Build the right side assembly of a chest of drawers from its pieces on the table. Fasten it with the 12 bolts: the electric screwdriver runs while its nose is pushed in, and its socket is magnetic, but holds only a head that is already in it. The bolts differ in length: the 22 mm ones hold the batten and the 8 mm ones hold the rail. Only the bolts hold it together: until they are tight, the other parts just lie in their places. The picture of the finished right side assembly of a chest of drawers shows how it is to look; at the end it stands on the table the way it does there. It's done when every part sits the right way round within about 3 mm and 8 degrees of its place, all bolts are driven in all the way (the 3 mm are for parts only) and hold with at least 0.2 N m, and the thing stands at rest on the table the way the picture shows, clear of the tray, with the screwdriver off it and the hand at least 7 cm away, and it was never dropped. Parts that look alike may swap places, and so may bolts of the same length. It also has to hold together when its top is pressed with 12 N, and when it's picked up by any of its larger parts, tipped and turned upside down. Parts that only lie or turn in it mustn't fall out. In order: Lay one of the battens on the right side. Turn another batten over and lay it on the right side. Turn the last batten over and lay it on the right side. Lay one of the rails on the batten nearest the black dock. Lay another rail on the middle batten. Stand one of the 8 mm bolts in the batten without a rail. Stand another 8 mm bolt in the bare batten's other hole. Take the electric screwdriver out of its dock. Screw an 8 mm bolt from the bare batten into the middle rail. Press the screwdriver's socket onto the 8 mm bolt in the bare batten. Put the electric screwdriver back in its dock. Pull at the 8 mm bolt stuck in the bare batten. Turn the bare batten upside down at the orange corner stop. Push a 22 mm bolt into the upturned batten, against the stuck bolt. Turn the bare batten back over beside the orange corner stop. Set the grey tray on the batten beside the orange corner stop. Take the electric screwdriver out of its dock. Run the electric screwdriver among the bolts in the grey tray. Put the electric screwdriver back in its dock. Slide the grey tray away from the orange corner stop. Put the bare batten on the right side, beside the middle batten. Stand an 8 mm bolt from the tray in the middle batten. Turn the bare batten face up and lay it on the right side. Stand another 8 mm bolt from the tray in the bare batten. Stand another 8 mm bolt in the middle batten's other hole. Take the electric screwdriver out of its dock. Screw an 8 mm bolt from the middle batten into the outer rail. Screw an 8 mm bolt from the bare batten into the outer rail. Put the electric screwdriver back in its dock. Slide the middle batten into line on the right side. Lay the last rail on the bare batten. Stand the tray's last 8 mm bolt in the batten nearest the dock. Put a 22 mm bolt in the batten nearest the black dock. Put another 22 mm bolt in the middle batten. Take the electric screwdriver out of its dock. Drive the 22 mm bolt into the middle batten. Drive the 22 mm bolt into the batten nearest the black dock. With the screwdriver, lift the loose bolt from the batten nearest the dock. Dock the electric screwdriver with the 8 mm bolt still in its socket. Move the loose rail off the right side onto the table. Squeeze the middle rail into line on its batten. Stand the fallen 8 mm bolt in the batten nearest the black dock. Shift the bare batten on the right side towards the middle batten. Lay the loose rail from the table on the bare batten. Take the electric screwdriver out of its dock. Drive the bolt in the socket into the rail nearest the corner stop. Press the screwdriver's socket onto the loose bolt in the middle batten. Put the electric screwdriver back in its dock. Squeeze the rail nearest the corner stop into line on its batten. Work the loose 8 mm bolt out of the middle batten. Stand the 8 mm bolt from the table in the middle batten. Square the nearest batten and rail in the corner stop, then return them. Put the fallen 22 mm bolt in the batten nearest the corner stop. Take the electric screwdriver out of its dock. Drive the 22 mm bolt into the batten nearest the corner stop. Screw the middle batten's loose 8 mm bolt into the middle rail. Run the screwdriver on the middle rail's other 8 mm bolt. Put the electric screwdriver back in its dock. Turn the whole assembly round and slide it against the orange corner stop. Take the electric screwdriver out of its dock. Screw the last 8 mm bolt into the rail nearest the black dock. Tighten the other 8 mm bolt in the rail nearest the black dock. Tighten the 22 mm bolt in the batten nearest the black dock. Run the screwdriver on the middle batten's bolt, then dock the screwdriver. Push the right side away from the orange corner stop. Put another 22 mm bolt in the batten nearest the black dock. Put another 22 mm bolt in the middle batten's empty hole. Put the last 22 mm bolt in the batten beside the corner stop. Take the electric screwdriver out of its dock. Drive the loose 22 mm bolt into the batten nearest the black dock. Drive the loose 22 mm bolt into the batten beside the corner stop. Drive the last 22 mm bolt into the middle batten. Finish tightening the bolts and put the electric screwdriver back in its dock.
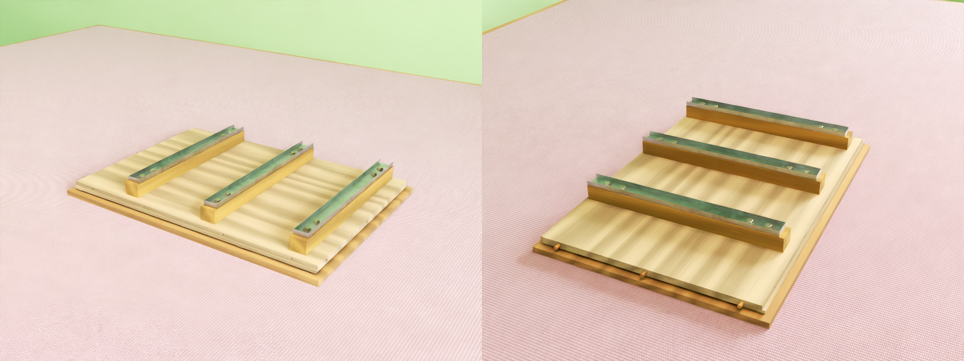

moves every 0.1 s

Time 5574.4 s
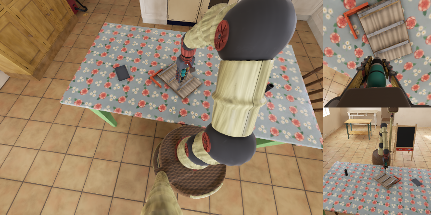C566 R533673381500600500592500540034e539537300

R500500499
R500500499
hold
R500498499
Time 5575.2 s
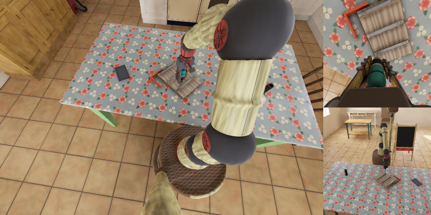C566 R533673381500600500592500540034e539537301

hold
hold
hold
hold
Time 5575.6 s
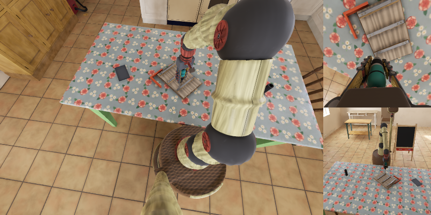C566 R533673381500600500592500540034e539537300

hold
hold
hold
hold
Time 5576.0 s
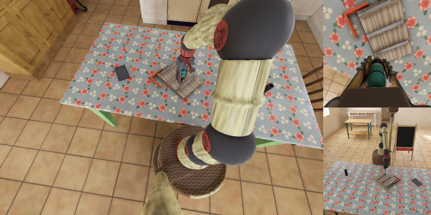C566 R533673381500600500592500540034e539537300

hold
hold
hold
hold
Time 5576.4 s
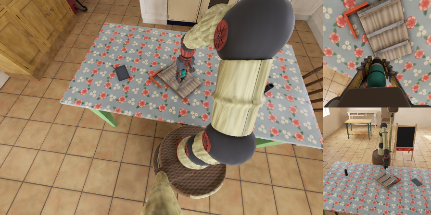C566 R533673381500600500592500540034e539537300

hold
hold
hold
hold
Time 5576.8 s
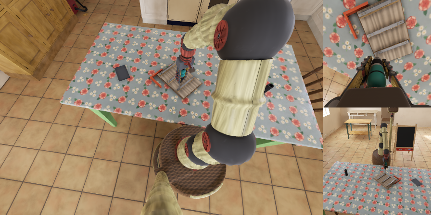C566 R533673381500600500592500540034e539537300

hold
hold
hold
hold
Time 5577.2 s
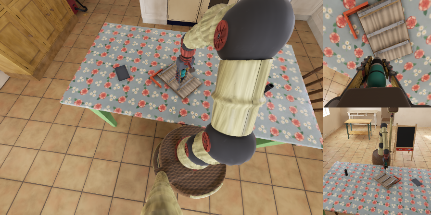C566 R533673381500600500592500540034e539537300

hold
hold
hold
R500500499
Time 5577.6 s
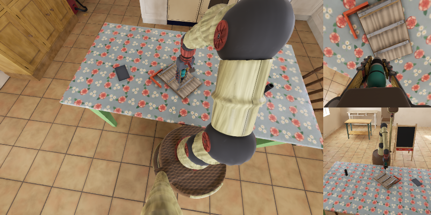C566 R533673381500600500592500540034e539537301

R500502499
hold
hold
R500502499
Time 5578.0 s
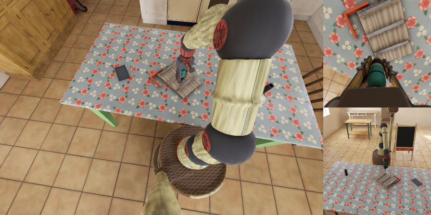C566 R533674381500600500592500540034e539537301

hold
hold
hold
hold
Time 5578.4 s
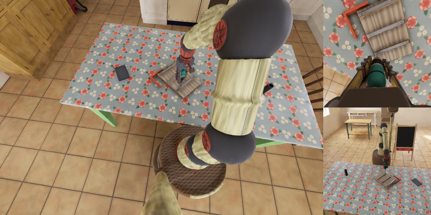C566 R533674381500600500592500540034e539537302

R500502499
hold
hold
hold
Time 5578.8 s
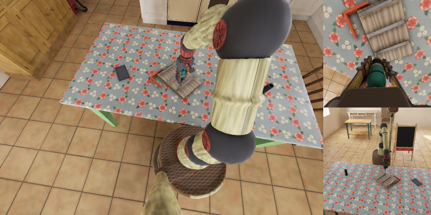C566 R533674381500600499592500540034e539537302

R501502498
hold
hold
R500502499
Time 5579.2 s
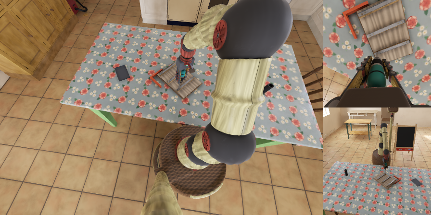C566 R533674381500600500592500540034e539537302

hold
hold
hold
hold
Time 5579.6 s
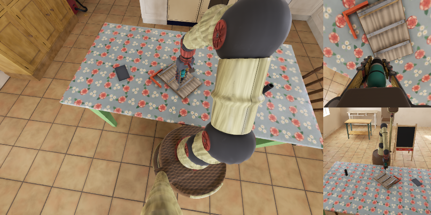C566 R533675381500600499592500540034e539538302

hold
hold
hold
R500502498501499500500
